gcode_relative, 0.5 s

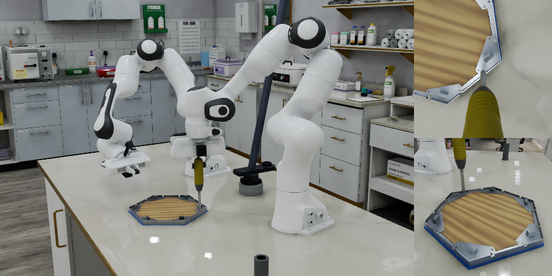R 429 -213 105, -20 95 -25, 98 21 0, 2. L 295 105 194, 0 0 -100, -99 17 0, 34. Camera 1062 1658 707, -45 -86 -23, -89 46 -2

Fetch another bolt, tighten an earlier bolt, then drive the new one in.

T1 G91 G1 X0.0 Y0.0 Z0.0 A0.0 B0.0 C0.0 S0.3
T2 G91 G1 X0.1 Y0.7 Z5.4 A0.0 B0.0 C0.0 S27.1
